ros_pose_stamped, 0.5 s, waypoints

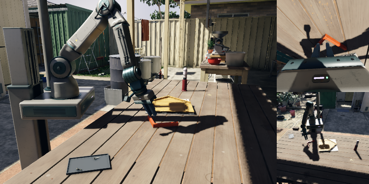R 526 -123 79, 43 12 -90, -70 68 -24, 20. Base. Camera 478 -1122 451, -2 97 -25, 100 2 -1
pose: {position: {x: 0.5258, y: -0.1235, z: 0.0789}, orientation: {x: -0.401, y: 0.887, z: -0.034, w: 0.226}}
gripper: {position: 0.0202}
base: {forward: 0.0000, left: 0.0000, turn_left: 0.000}

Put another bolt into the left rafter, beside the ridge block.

pose: {position: {x: 0.4104, y: -0.2679, z: 0.0792}, orientation: {x: -0.334, y: 0.894, z: 0.030, w: 0.299}}
base: {forward: 0.0001, left: 0.0000, turn_left: 0.000}
